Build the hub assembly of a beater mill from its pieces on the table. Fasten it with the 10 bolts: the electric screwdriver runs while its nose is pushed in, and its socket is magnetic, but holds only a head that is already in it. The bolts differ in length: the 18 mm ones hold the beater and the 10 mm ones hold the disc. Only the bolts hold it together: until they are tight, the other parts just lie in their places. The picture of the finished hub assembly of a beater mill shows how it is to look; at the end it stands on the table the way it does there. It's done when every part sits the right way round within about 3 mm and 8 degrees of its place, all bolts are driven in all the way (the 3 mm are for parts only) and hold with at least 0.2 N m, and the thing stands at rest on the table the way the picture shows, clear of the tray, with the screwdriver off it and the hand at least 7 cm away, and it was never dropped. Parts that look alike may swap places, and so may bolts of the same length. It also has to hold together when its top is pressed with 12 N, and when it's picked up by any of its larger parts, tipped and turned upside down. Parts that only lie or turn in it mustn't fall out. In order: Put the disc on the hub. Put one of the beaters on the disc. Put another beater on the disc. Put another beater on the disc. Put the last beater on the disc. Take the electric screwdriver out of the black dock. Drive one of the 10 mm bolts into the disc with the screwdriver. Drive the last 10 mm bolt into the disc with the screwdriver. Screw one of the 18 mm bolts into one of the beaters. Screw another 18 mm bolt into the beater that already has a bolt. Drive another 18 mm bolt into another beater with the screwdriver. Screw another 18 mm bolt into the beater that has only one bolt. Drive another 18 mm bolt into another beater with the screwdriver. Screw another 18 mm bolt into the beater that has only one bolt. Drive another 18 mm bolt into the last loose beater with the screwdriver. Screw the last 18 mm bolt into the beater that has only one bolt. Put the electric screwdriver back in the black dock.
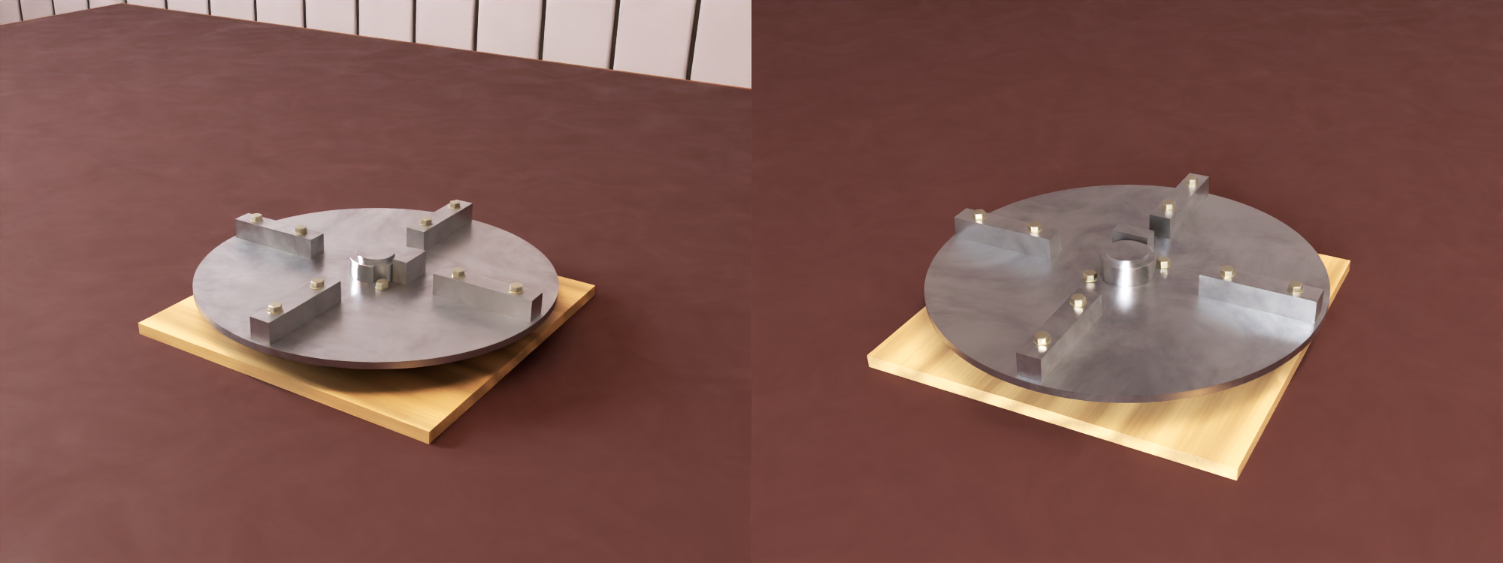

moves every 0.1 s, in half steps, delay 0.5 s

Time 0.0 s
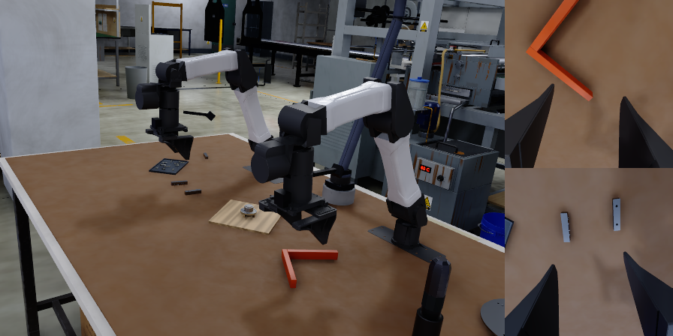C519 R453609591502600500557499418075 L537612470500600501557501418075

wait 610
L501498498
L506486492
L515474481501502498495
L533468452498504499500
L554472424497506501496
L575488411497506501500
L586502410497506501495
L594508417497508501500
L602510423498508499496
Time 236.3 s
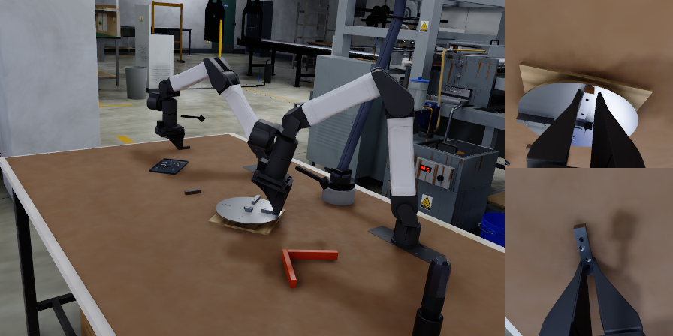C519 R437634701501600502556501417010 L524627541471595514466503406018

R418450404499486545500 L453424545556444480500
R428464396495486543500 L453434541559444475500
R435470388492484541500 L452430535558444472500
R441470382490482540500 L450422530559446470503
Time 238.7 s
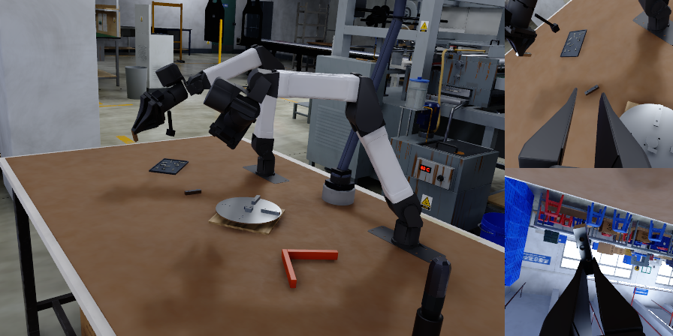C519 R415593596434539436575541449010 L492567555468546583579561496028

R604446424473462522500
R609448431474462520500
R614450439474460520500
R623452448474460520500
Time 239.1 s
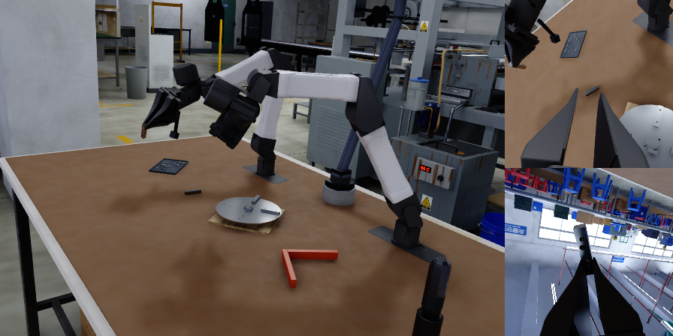C519 R429585579445522419579544458010 L492567555468546583579562496024

R629454458474460518500
R634456470474460518500
R636458479474458518500
R635460486475458516500
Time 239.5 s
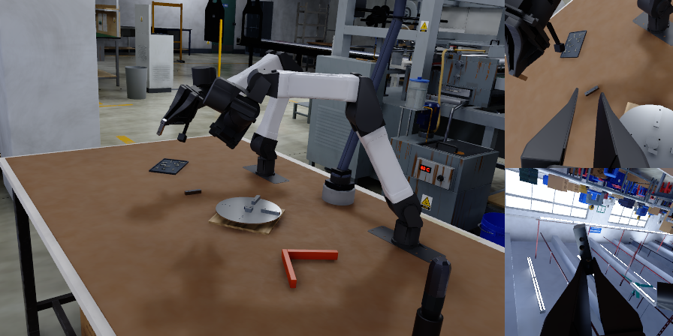C519 R446578567462505407582548469010 L492567555468546583579562496024

R627466491478460516500
R613474497479466514500
R592482502483472511500
R568488504488480510500
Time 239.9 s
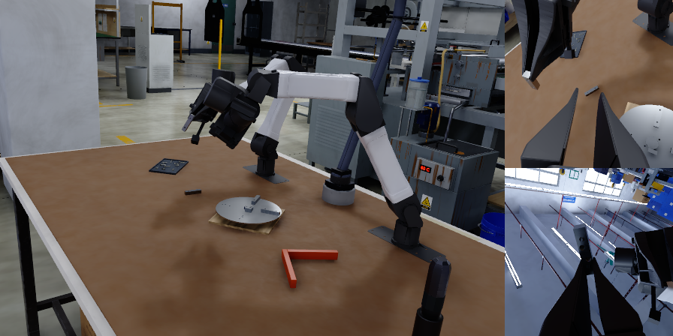C519 R467571561485489402583552481010 L492567555468546583579562496024

R545490506492488507500
hold
R516494504496496503500
hold
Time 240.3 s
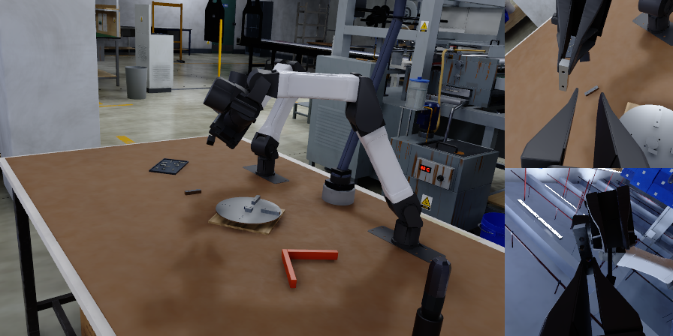C519 R486568559506478403582556492010 L492567555468546583579562496024

hold
hold
hold
hold
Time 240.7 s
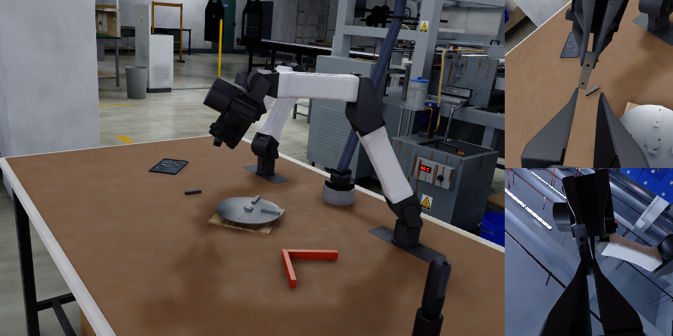C519 R491567559511476404582558495010 L492567555468546583579562496024

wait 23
L502500505501502498503
L500494513497504501500
L496490520494506503494
L487492525493504505500
L483502523
L488518518497500496500
L492526516499500493500
